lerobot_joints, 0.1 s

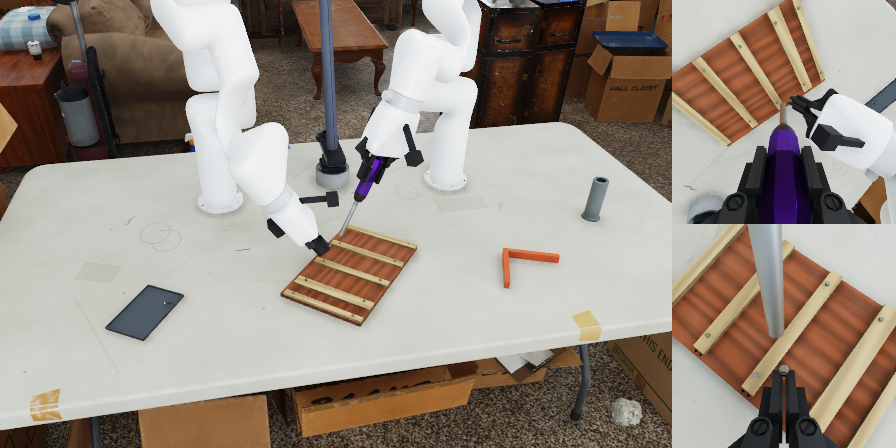R joints 1 4 19 142 57 37 -115, 433 -111 92, -1 55 -83, 100 -3 -3, 2. L joints 17 -7 17 122 24 53 42, 434 6 270, 3 -37 -93, 36 -86 36, 27. Camera 1471 -265 861, -81 15 -56, 18 98 0
{"right_j1.pos": 0.9, "right_j2.pos": 3.8, "right_j3.pos": 19.4, "right_j4.pos": 142.2, "right_j5.pos": 57.4, "right_j6.pos": 36.5, "right_j7.pos": -115.4, "right_grip.pos": 2, "left_j1.pos": 16.8, "left_j2.pos": -6.7, "left_j3.pos": 17.1, "left_j4.pos": 122.1, "left_j5.pos": 24.2, "left_j6.pos": 52.9, "left_j7.pos": 42.3, "left_grip.pos": 31}

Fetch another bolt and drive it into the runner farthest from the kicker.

{"right_j1.pos": 1.8, "right_j2.pos": 5.8, "right_j3.pos": 20.4, "right_j4.pos": 142.0, "right_j5.pos": 60.1, "right_j6.pos": 34.0, "right_j7.pos": -119.2, "right_grip.pos": 0, "left_j1.pos": 16.9, "left_j2.pos": -6.6, "left_j3.pos": 17.2, "left_j4.pos": 122.3, "left_j5.pos": 24.4, "left_j6.pos": 52.2, "left_j7.pos": 42.2, "left_grip.pos": 2}
